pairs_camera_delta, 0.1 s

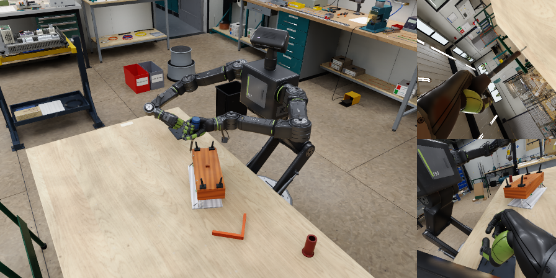R -140 -97 1935, 75 28 60, 51 34 -79, 1, tips 17 35 106, 18 60 108, 6 43 74, -10 41 66, -22 40 59. L -97 -5 1386, -59 52 -62, 81 36 -47, 0, tips 16 -43 124, 17 -53 123, 6 -42 79, -10 -38 76, -23 -36 73. Base. Camera 1103, 2 -83 -56

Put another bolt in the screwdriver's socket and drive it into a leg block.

R: position x=-3 y=+3 z=+10 rotation rx=-4.6 ry=-12.9 rz=+0.6 grip=-1 index index_x=+0 index_y=-1 index_z=+0 middle middle_x=+0 middle_y=+0 middle_z=+0 ring ring_x=+0 ring_y=+0 ring_z=+0 little little_x=+0 little_y=+0 little_z=+0 | L: position x=+12 y=+31 z=-41 rotation rx=-1.1 ry=-0.6 rz=-4.4 thumb thumb_x=+1 thumb_y=-13 thumb_z=-5 index index_x=+2 index_y=+12 index_z=-5 middle middle_x=+0 middle_y=-1 middle_z=-5 ring ring_x=+0 ring_y=-2 ring_z=-10 little little_x=+2 little_y=-2 little_z=-13 | base forward=+0 left=+0 turn_left=+0.0
